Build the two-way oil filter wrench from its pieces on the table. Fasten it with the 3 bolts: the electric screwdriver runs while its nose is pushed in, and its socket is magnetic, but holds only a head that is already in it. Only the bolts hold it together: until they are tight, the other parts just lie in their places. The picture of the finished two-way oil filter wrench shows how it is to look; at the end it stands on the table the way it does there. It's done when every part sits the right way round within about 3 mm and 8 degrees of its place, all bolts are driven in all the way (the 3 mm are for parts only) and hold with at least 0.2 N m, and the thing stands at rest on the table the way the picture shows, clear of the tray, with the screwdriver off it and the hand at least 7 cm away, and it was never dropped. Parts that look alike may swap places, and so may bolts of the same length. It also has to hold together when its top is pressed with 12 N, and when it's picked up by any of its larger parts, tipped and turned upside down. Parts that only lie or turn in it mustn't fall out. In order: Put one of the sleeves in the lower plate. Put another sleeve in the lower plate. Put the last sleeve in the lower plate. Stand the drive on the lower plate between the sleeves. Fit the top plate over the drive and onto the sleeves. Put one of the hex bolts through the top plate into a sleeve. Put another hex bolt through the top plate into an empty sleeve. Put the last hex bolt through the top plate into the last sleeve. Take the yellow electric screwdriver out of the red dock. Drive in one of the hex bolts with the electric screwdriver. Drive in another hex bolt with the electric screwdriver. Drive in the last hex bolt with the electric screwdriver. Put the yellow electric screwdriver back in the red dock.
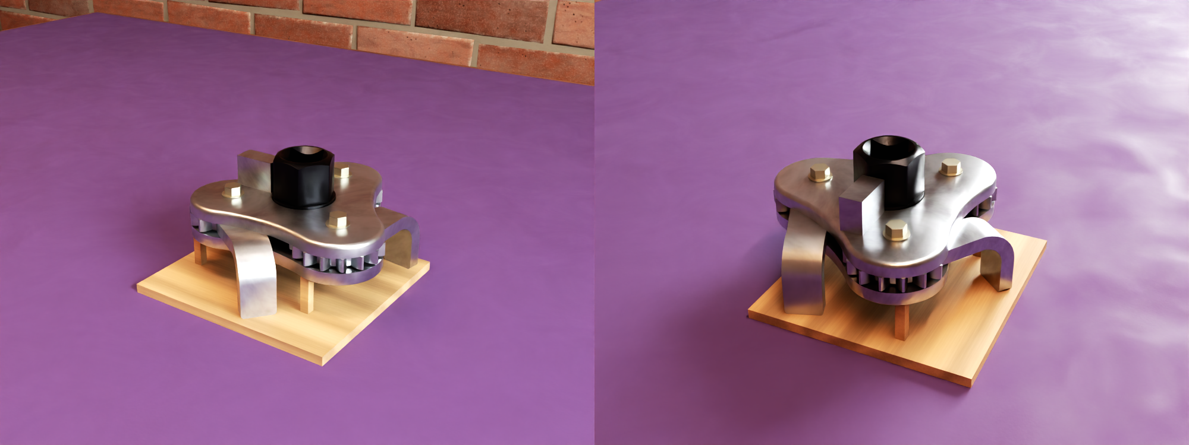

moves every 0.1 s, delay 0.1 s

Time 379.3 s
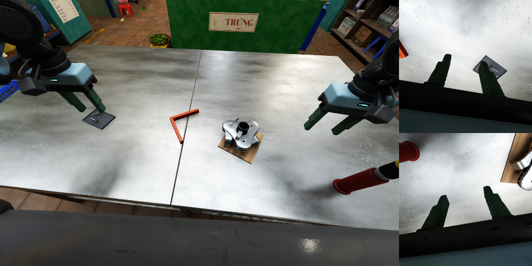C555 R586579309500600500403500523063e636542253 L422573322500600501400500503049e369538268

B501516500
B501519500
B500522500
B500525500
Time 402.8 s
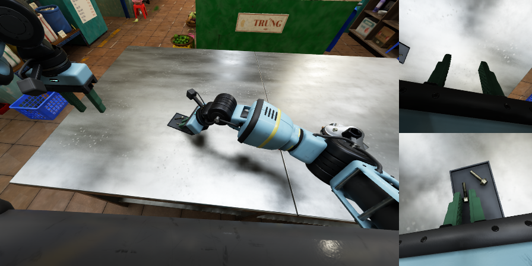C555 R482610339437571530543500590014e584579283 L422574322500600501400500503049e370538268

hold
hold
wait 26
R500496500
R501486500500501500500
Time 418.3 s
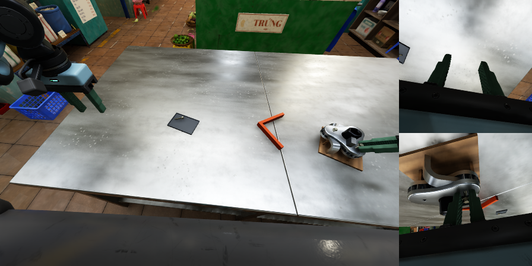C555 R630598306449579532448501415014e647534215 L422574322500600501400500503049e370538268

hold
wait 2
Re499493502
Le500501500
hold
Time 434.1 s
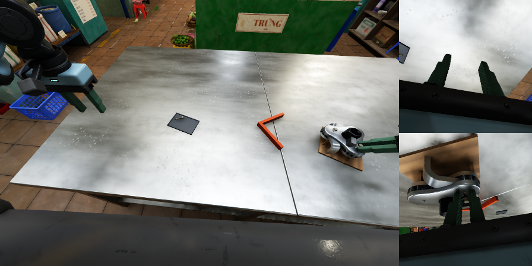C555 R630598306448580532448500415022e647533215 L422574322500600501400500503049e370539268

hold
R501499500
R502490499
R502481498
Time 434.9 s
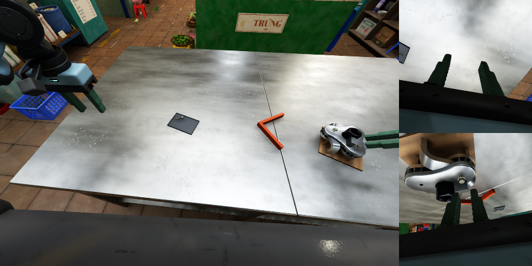C555 R625588307448580530450501413023e647530216 L422573322500600501400500503049e370538268

R453495513499493499500e499562517
R453496514500493499500
R451495516500493499500
R451497514499493499504
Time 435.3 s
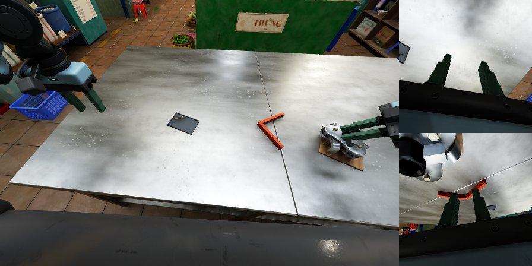C555 R605586313446581524460501408025e644555226 L422573322500600501400500503049e370539268

R451497514500492499500
R452498514500492499500
R452499514500492500500
R452499514500493500505
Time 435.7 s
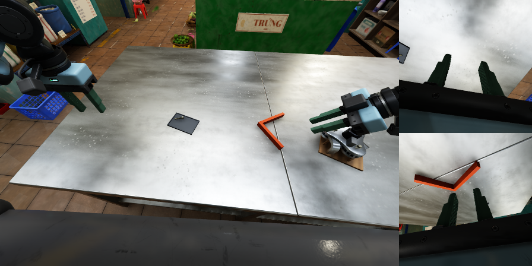C555 R586585318446582518470501405029e639564239 L422573322500600501400500503049e370539268

R452500513500493500500
R452501513500492499500
R452502513500492499500
R452503513499493500504
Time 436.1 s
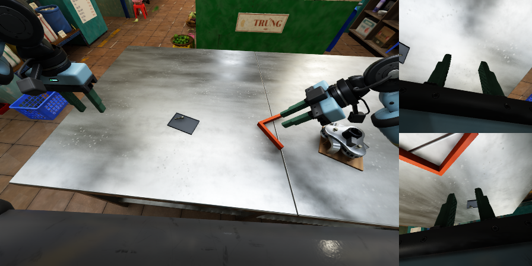C555 R562585325445583511483501402034e625571259 L422573322500600501400500503049e370539268

R453504513499493501500
R453505514500493500500
R453505514501493500500
R453505514500493500500
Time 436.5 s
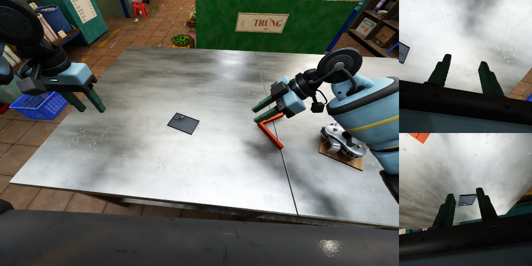C555 R542587330444583504493500400038e611574272 L422573322500600501400500503049e370539268

R453507514500493501500
R453508513500493501505
R453508513500493500500
R453508514500493500497
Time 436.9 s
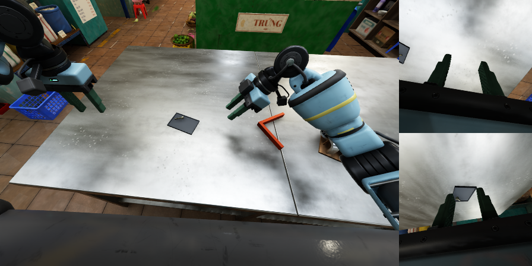C555 R521590336443582497504499400043e594573283 L422573322500600501400500503049e370539268

R453509514501494501500
R453510514501496501500
R453511514500497501500
R453510514500498500500
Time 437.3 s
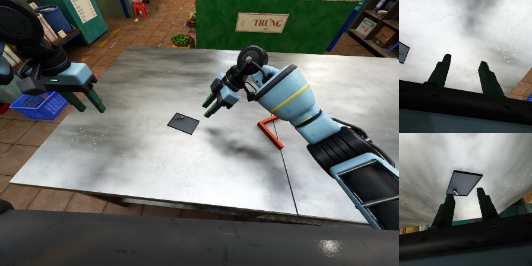C555 R500594342443582492513499401040e575571289 L422573322500600501400500503049e370539268

R457510513
R462510512
R475513508
R487515504
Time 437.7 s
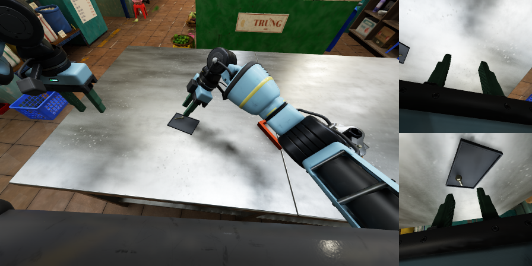C555 R483599347443582491515499401040e559567292 L422573322500600501400500503049e370539268

R496512502
R499505501
hold
hold
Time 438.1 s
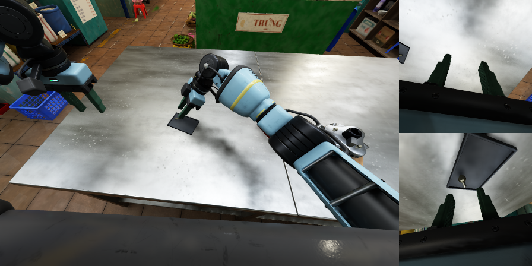C555 R481603348443582491514499401040e558567291 L422573322500600501400500503049e370539268

hold
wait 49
R499502500500500500487
R499507500
R499512500501501500480
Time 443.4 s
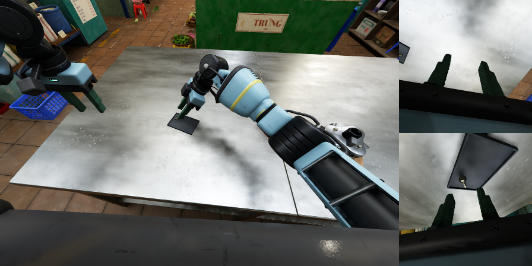C555 R480604348443582491514499401027e557568291 L422573322500600501400500503049e370539268

R500513500
R500513500
R500512500
R499509500500500500496
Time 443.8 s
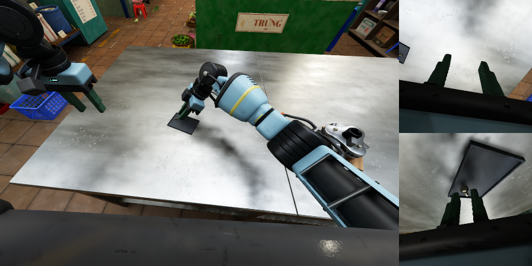C555 R480610348443582492513500401020e557570290 L422573322500600501400500503049e370539268

R500504500
R500501500500500500484
hold
hold
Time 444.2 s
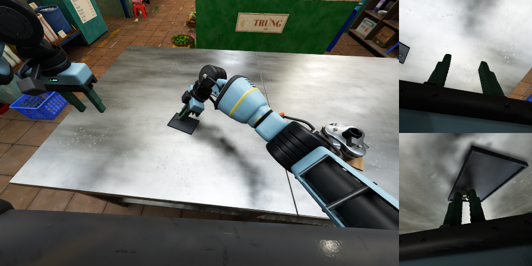C555 R480611348443582493513500401014e557571290 L422573322500600501400500503049e370539268

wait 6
Re503496502
hold
hold
hold
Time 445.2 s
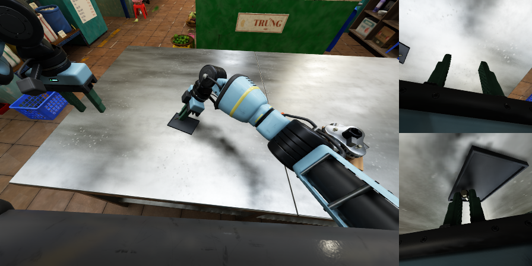C555 R480611348443582493513500401014e558570291 L422573322500600501400500503049e370539268

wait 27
R500499500
R501490500
R504480499502499500500
R516480498506496500500
R529485496511493500500
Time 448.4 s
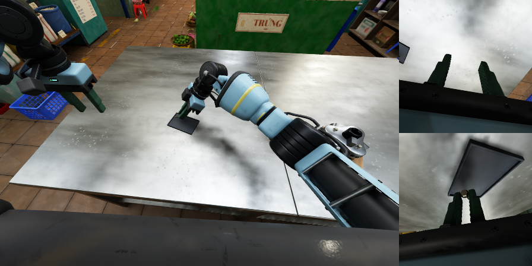C555 R481606348443582493514501401014e560568291 L422573322500600501400500503049e370539268

R536488494513491500500
R538490493514489500500
R539490493515489499500
R539490493515489499500
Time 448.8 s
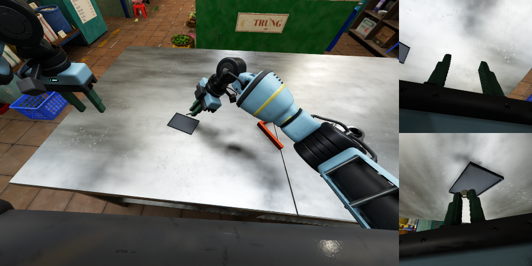C555 R495601346444583502526520406014e577571289 L422573322500600501400500503049e370539268

R539490493515489499500
R539490494515490498500
R539490494515490497500
R539491493515489497500
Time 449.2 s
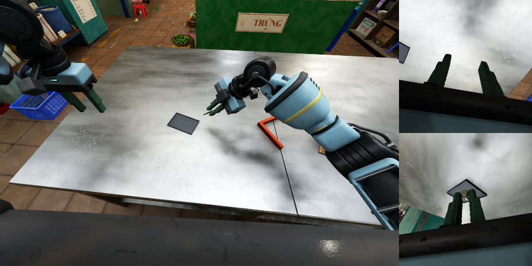C555 R514596343444582514542542420014e599572281 L422573322500600501400500503049e370539268

R540491494515489497500
R540492494515490496500
R539493494514490496500
R539492494514490495500
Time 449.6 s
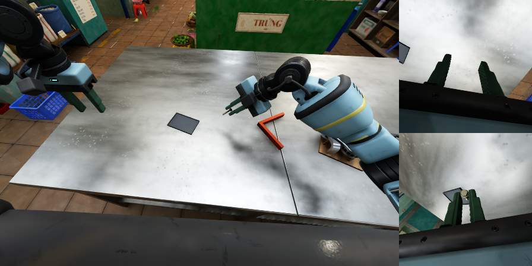C555 R532592340446581524557556439014e614570272 L422573322500600501400500503049e370539268

R539492493515490495500
R539493493515490495500
R539494494514490494500
R539495494514490493500
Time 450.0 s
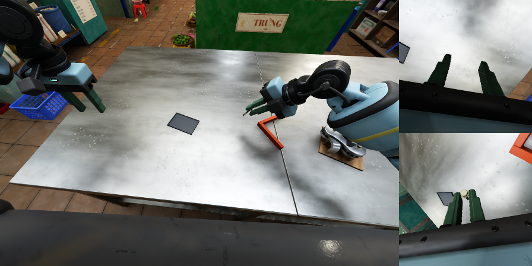C555 R547589337447578533567562459014e624568263 L422573322500600501400500503049e370539268

R539495494514491493500
R540495494515491493500
R540496494515491493500
R540497493514491492500
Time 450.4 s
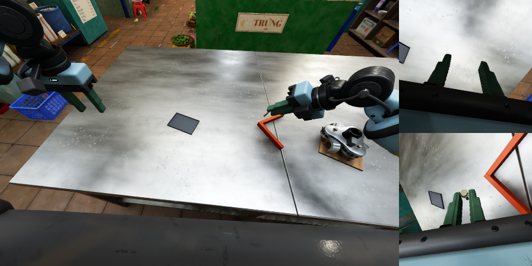C555 R566586335450575544579560487014e636562246 L422573322500600501400500503049e370539268

R540497494513491491500
R540497494513491491500
R540497494514491491500
R540497494514492490500
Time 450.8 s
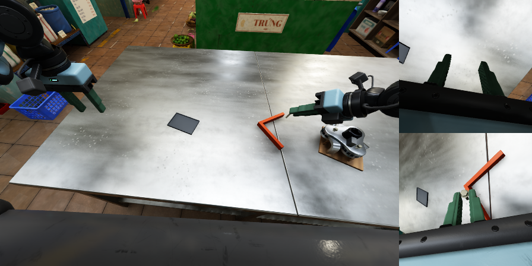C555 R584585332453571552586550509014e643554232 L422573322500600501400500503049e370539268

R540497494513492490500
R540497494513492490500
R540497493513492489500
R540497493513492488500
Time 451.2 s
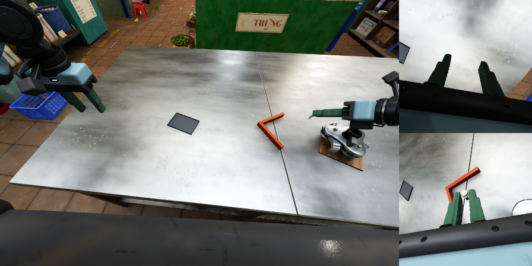C555 R601584329457567561590533529014e647543220 L422573322500600501400500503049e370539268

R541497493513492488500
R543498492513493489500
R546501491511494491500
R549505490508496492500
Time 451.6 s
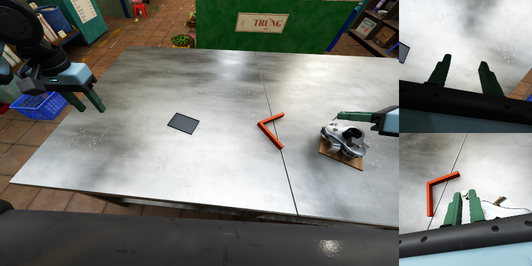C555 R620583326460561568590511543014e647531212 L422573322500600501400500503049e370539268

R548507491505497494500
R542508492503498496500
R528513495502499498500
R514518497501499499500
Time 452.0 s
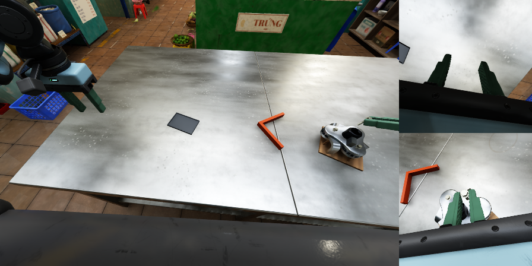C555 R639586323462559571589501546014e647531211 L422573322500600501400500503049e370539268

R504514499
hold
hold
hold
